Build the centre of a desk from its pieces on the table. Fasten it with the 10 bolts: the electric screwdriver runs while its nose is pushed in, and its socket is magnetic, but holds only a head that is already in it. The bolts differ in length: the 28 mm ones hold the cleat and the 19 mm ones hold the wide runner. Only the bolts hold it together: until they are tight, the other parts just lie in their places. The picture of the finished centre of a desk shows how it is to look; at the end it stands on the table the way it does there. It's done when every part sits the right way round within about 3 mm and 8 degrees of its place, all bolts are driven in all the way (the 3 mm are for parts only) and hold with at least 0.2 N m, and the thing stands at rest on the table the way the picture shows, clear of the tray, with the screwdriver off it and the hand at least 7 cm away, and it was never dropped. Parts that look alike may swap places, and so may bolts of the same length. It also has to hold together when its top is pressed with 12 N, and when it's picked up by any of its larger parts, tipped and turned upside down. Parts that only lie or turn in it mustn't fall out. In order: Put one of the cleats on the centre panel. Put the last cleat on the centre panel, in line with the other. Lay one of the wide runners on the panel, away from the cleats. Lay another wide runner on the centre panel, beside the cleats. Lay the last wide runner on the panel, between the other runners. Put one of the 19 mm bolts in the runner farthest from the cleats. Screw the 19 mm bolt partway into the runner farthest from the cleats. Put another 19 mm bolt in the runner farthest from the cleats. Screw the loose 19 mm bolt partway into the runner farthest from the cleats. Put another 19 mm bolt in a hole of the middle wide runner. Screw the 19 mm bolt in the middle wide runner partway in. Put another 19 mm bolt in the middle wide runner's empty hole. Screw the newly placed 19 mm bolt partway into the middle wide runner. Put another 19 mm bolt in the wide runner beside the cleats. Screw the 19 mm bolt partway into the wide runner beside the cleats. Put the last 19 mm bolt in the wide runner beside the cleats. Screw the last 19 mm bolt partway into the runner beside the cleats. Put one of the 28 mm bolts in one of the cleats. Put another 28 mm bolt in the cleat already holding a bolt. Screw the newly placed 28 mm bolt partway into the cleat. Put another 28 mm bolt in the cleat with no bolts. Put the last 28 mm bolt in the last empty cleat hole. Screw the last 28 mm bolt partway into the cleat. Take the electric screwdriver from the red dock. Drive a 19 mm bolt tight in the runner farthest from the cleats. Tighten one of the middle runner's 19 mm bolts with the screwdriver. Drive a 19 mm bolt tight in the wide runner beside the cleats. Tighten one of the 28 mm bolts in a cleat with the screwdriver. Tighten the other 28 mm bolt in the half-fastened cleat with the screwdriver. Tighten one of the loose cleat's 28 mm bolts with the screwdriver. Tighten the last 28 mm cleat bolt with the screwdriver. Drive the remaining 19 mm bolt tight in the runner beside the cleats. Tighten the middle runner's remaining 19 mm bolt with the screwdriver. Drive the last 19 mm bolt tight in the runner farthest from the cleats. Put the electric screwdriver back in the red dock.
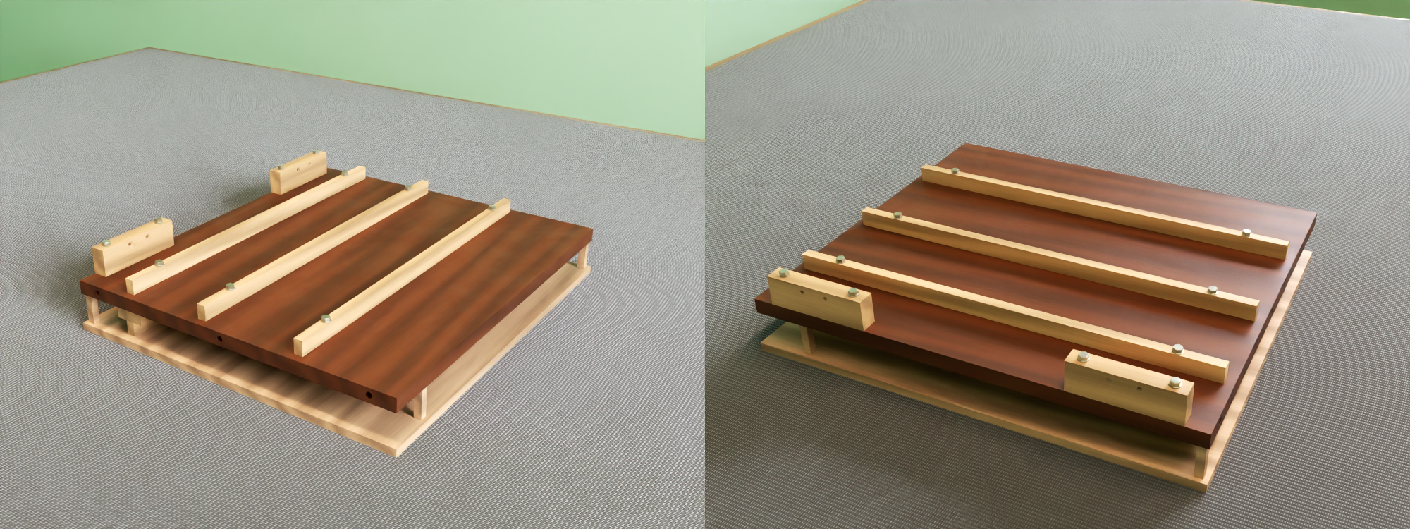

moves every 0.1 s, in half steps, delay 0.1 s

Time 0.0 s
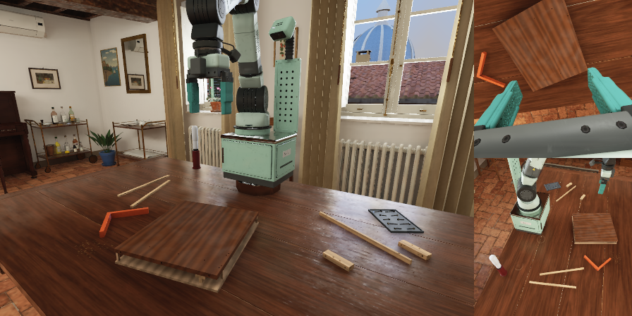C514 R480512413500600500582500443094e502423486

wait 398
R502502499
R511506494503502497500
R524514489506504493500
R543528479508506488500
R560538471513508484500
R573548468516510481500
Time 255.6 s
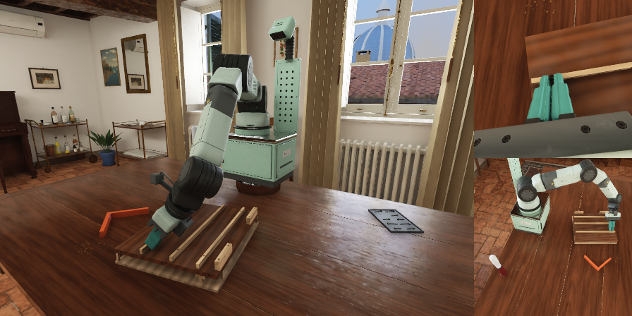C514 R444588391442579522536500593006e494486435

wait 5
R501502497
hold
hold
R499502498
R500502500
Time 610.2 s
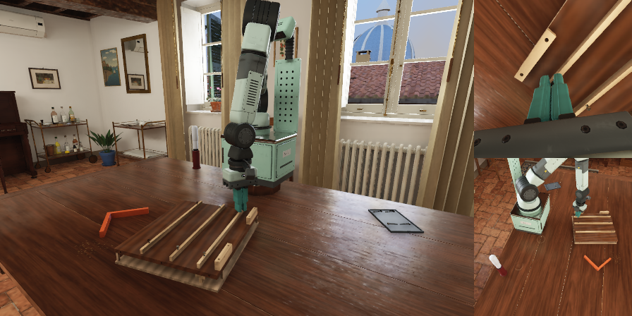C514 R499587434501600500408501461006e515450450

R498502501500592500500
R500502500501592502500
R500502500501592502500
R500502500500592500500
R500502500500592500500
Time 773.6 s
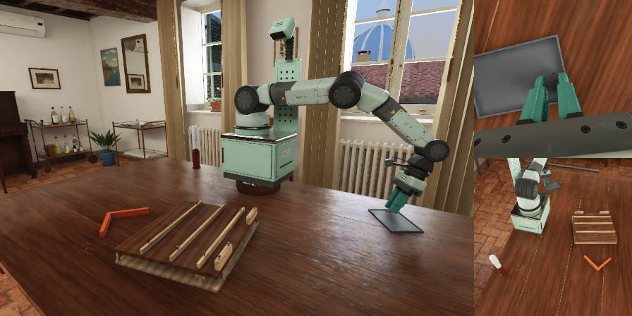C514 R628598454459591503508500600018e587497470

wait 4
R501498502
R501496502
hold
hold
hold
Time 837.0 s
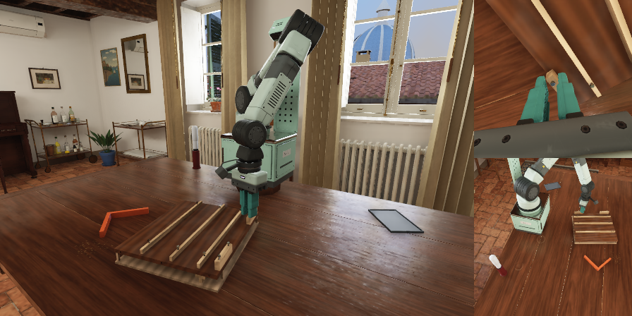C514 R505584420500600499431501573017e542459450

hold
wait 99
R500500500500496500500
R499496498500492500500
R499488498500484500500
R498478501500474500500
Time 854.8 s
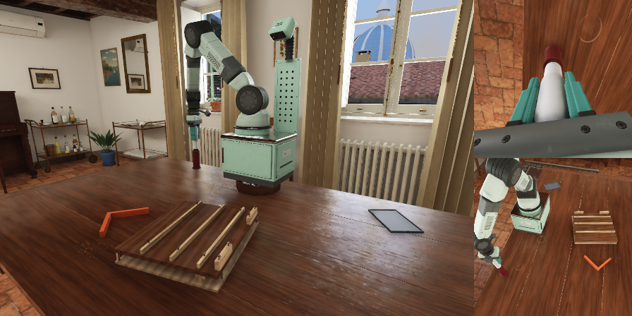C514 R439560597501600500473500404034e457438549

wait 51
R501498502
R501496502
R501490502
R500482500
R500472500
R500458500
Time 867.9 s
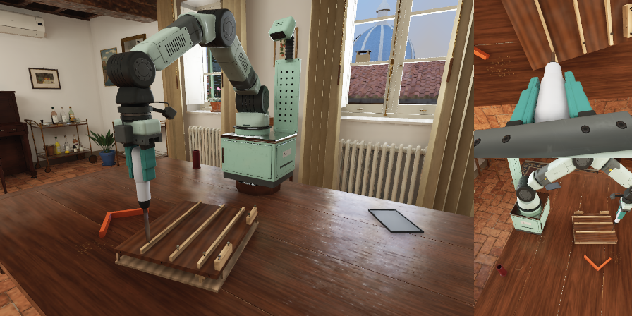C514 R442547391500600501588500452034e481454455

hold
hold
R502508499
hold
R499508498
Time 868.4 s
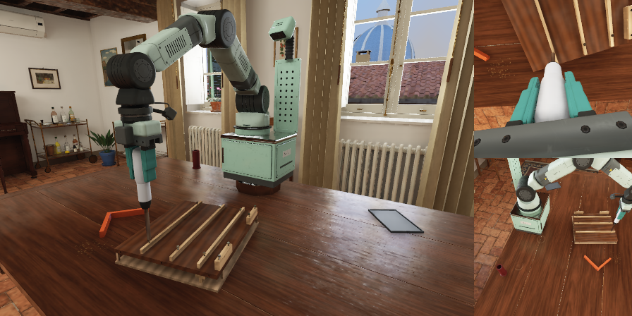C514 R443547391500600501588500452034e481455454

hold
R500508500
R500508500
hold
R500508500
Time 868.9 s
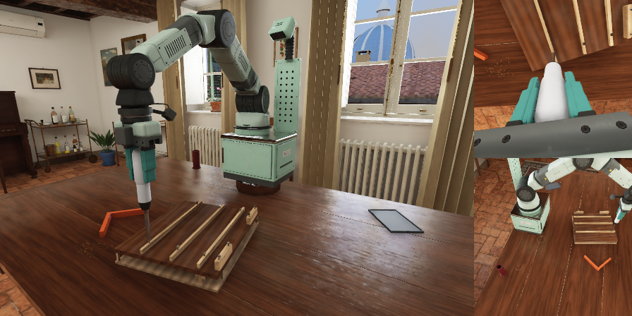C514 R442548391500600500588500453034e481455454

hold
R500508500
R498508501
hold
R500508500
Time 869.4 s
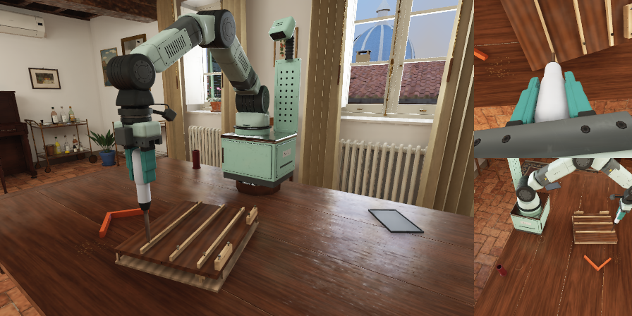C514 R442548391500600501588500453034e481455454

R500510500
hold
hold
hold
hold
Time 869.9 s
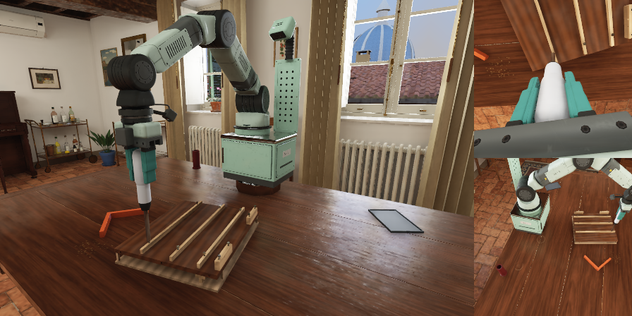C514 R443548391500600501588501453034e481455454

hold
hold
hold
hold
R498510501
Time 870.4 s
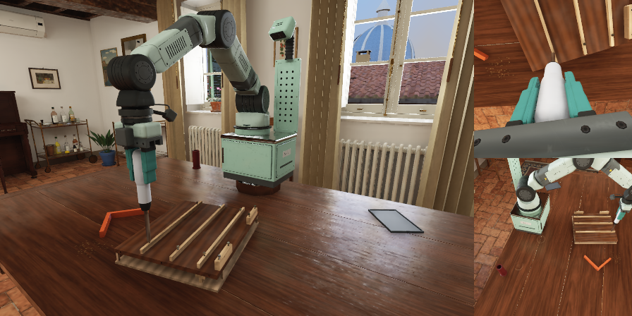C514 R442548391500600501588500453034e481455454

hold
hold
hold
hold
hold
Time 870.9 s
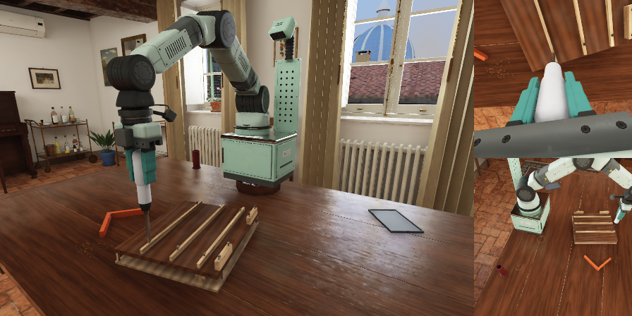C514 R442548391501600501588500453034e481455454

hold
hold
hold
R498510501
hold
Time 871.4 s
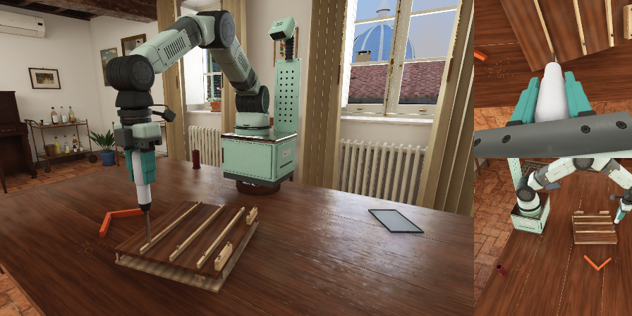C514 R442548391501600501588499453034e480455454

hold
hold
hold
hold
hold
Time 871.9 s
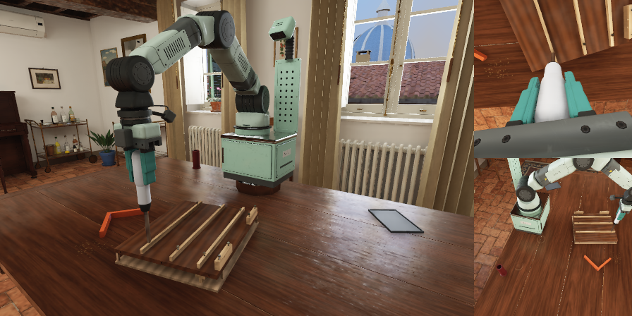C514 R442549391501600500588499453034e480455454

hold
R498510501
hold
hold
hold
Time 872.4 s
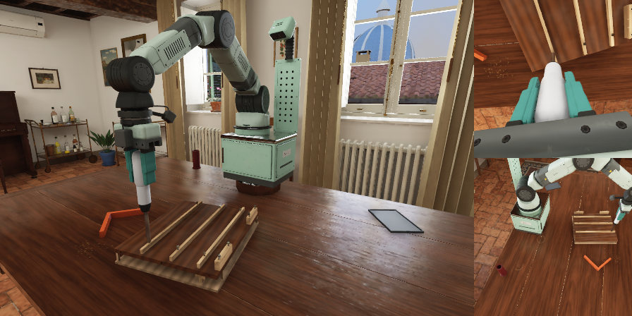C514 R442549391500600500588500453034e480455454

hold
hold
hold
hold
hold
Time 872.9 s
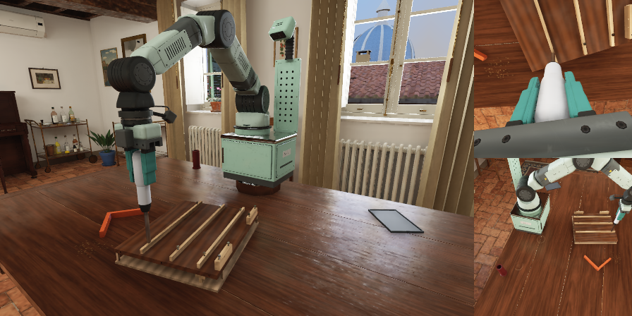C514 R442549391500600500588500453034e480455454

R498510501
hold
hold
hold
hold
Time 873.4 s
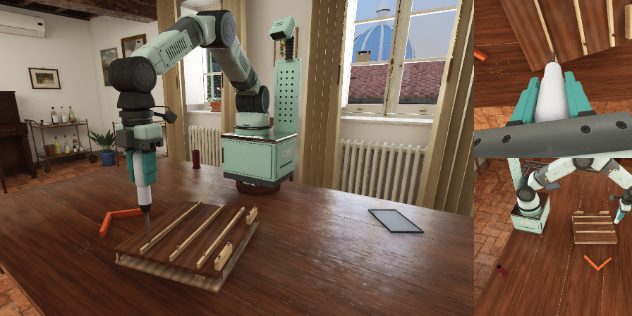C514 R443549391499600501588501453034e481455454

hold
hold
R499510503
hold
hold
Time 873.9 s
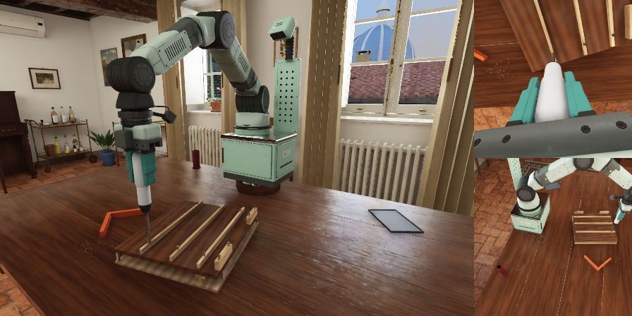C514 R442549391500600501588500453034e480456454

hold
hold
hold
hold
hold
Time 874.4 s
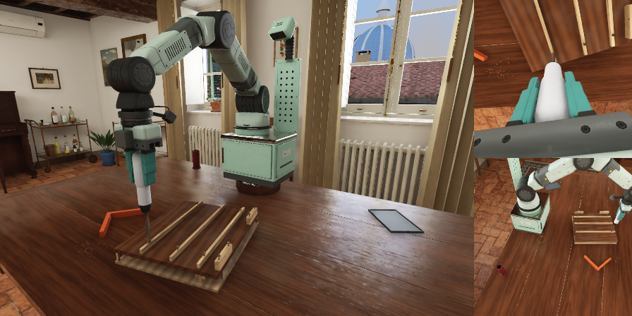C514 R442549391500600501588500452034e480455454

hold
hold
hold
hold
hold
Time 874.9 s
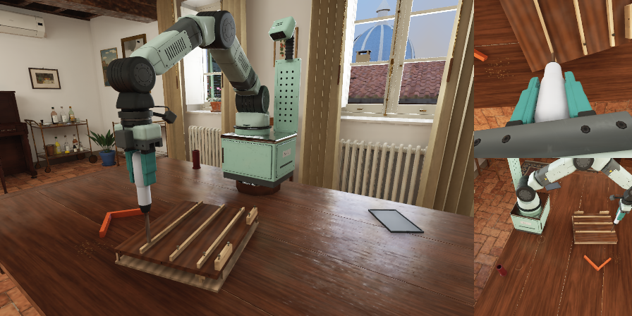C514 R442549391500600501588500452034e480455454

hold
Re473500513
hold
hold
hold
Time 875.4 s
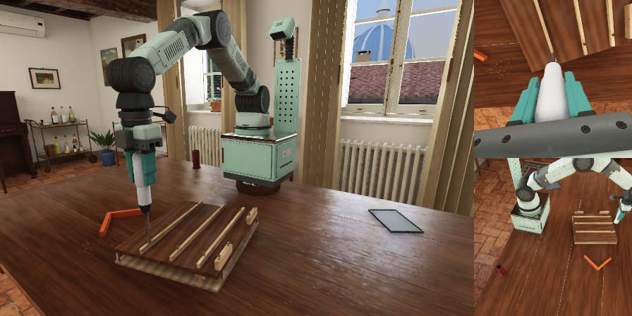C514 R442549391500600501588500452034e477455456

hold
hold
hold
hold
hold
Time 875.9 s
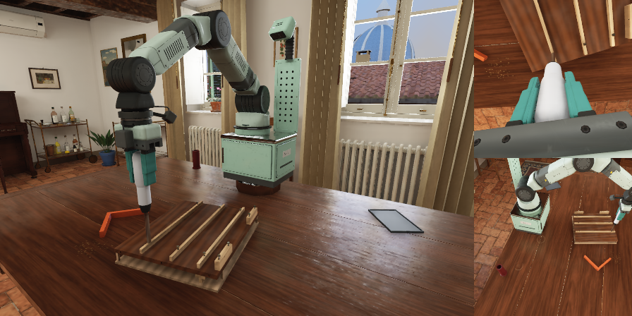C514 R442549391500600501588500452034e477455456

hold
hold
hold
R500506500
R500504500
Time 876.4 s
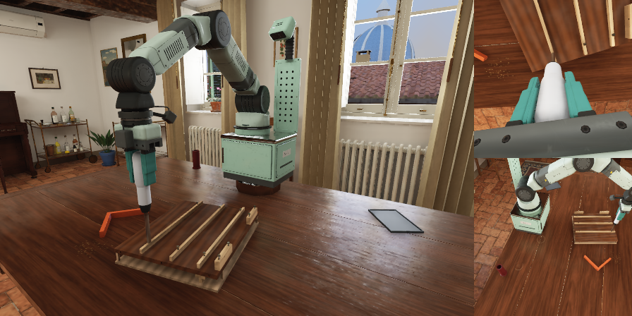C514 R442549391500600501588500452034e477455456

R500498500
R500492500
R500486500
R502478499
R507466497500498500500
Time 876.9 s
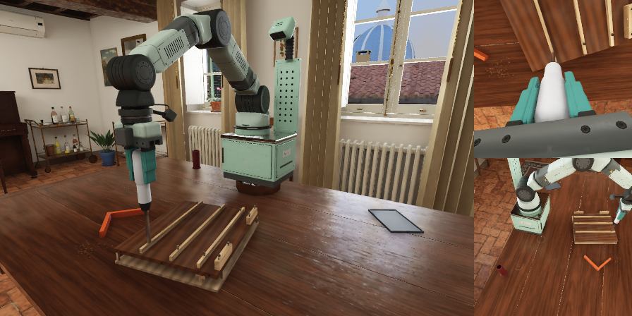C514 R442548391500600500588500452034e477454456

R521462492502496499500
R542464486503492497500
R562474483505488492500
R573484479505486490500
R566494481508488493500
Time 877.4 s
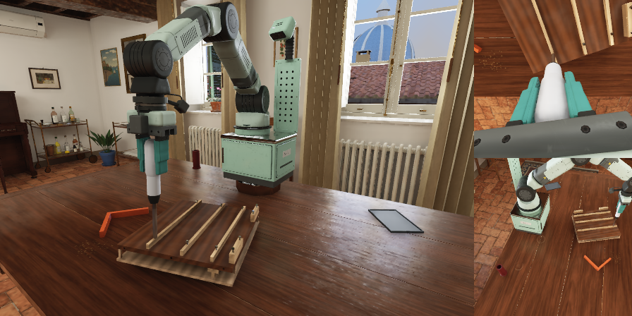C514 R452541387497600498591502459034e483450457

R553504486506490493500
R531506492504494494500
R515502499
R507500502
hold
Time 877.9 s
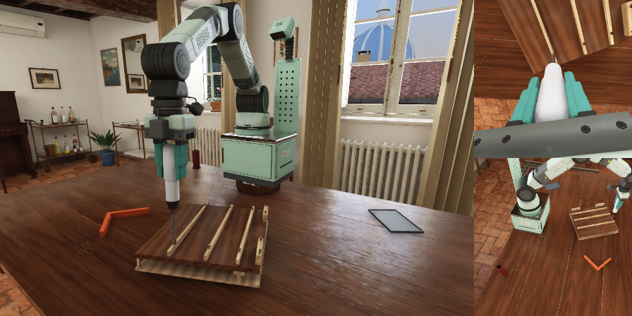C514 R461544384499600498594501465034e487450455

R501496502
hold
R501494502
hold
hold
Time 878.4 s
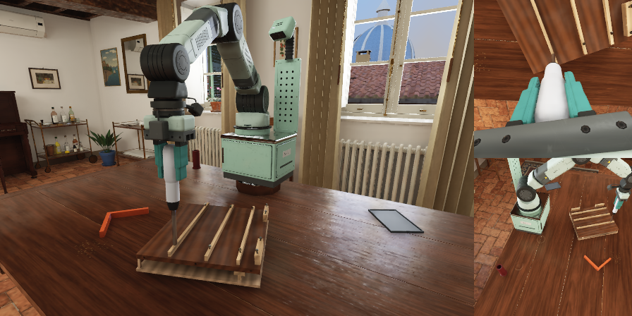C514 R461544384499600499594501465034e487451455

hold
hold
hold
hold
hold
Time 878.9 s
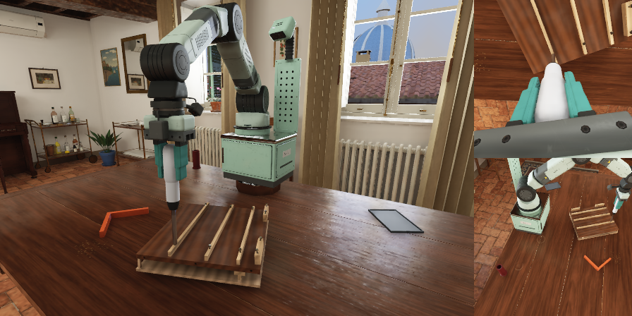C514 R461544384499600499594501465034e487451455

hold
hold
hold
hold
hold
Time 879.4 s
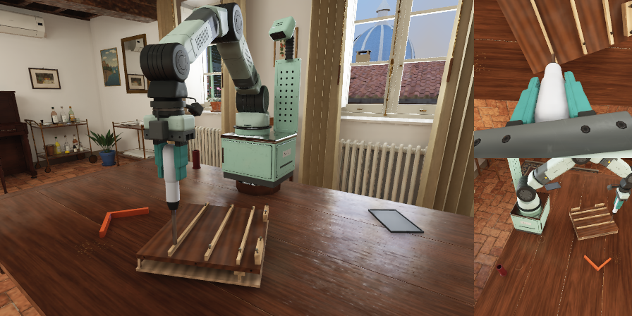C514 R461544384499600499594501465034e487451455

hold
hold
hold
hold
hold
